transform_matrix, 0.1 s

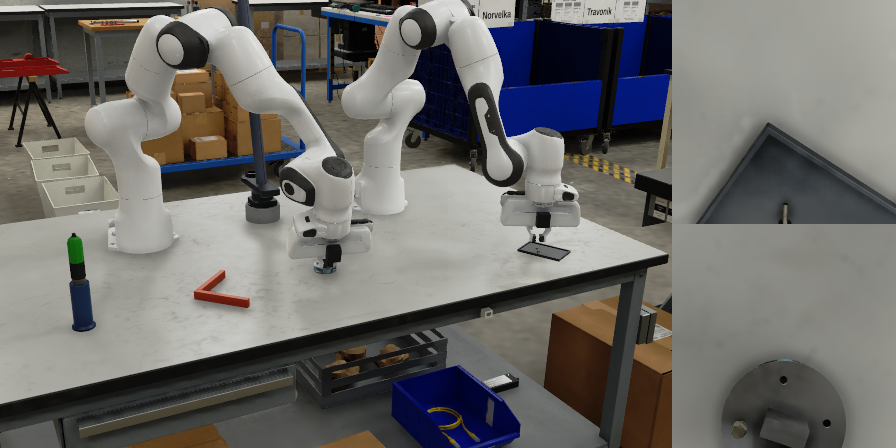R 443 -7 29, -32 8 -94, 21 98 1, 6. L 539 558 37, -1 1 -100, 49 87 1, 11. Camera 1992 -768 749, -84 42 -34, 45 89 1
right matrix: -0.924 0.213 -0.318 0.443 0.199 0.977 0.077 -0.007 0.327 0.008 -0.945 0.029; gripper: 0.006
left matrix: -0.871 0.491 -0.012 0.539 0.491 0.871 0.015 0.558 0.018 0.007 -1.000 0.037; gripper: 0.011

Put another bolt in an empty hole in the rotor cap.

right gripper: 0.000
left matrix: -0.823 0.567 -0.035 0.532 0.566 0.824 0.030 0.564 0.046 0.005 -0.999 0.046; gripper: 0.014
